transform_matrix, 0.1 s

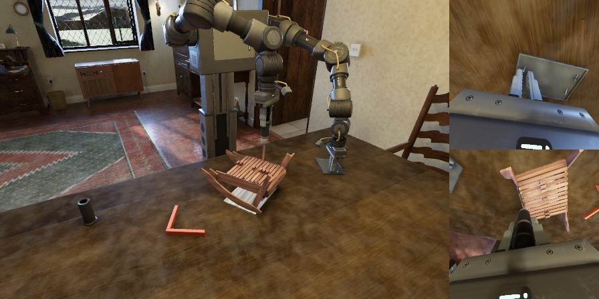R 522 -57 299, 0 1 -100, 50 -87 0, 31. L 570 289 26, 0 0 -100, -89 45 0, 9. Base. Camera 1287 -552 657, -81 34 -47, 40 92 -2
right matrix: 0.867 0.498 0.003 0.522 0.498 -0.867 0.007 -0.057 0.006 -0.005 -1.000 0.299; gripper: 0.031
left matrix: -0.452 -0.892 0.002 0.570 -0.892 0.452 0.001 0.289 -0.002 -0.001 -1.000 0.026; gripper: 0.009
base: 0.000 0.000 0.000

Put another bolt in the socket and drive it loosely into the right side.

right matrix: 0.867 0.498 0.002 0.523 0.498 -0.867 0.008 -0.057 0.005 -0.006 -1.000 0.297; gripper: 0.000
left matrix: -0.452 -0.892 0.002 0.570 -0.892 0.452 0.001 0.289 -0.002 -0.001 -1.000 0.022; gripper: 0.010
